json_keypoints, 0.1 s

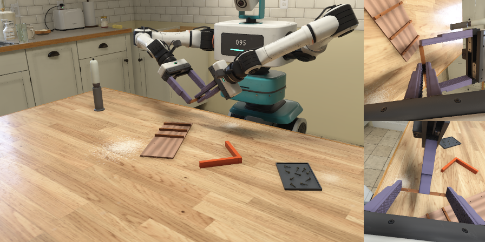R 440 -2 889, 0 80 -61, 100 0 0, 107. L 440 7 881, 0 -80 -60, 0 -60 80, 8. Base. Camera 1455 799 1275, -71 -62 -35, -65 76 -3
{"right": {"points": [439.5, -97.8, 961.2, 376.4, -1.9, 888.8, 503.0, -2.5, 888.5]}, "left": {"points": [440.4, 102.9, 953.4, 440.1, -1.5, 892.4, 440.2, 15.6, 869.8]}, "base": [0.0, 0.0, 0.000]}

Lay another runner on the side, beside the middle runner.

{"right": {"points": [439.3, -97.6, 961.1, 379.4, -1.8, 888.6, 500.0, -2.4, 888.4]}, "left": {"points": [440.5, 103.0, 953.5, 440.0, -6.2, 899.0, 440.1, 20.5, 863.6]}, "base": [-0.3, 0.0, 0.000]}
